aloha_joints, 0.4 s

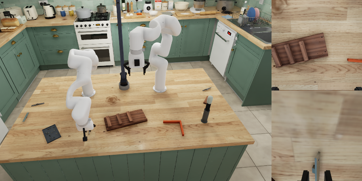R joints 30 40 -28 91 18 78 -8, 561 -257 68, -39 -3 -92, 7 -100 0, 20. L joints 50 -17 -12 108 -3 88 -141, 378 103 381, 0 0 -100, 0 100 0, 89. Camera 1444 44 1028, -80 4 -60, 7 100 -3
[0.874, -0.289, -0.209, 1.892, -0.060, 1.533, -2.464, 1.00, 0.521, 0.693, -0.494, 1.590, 0.307, 1.359, -0.139, 0.23]

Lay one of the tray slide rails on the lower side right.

[0.874, -0.289, -0.209, 1.891, -0.059, 1.533, -2.465, 1.00, 0.504, 0.733, -0.482, 1.570, 0.317, 1.349, -0.144, 0.23]
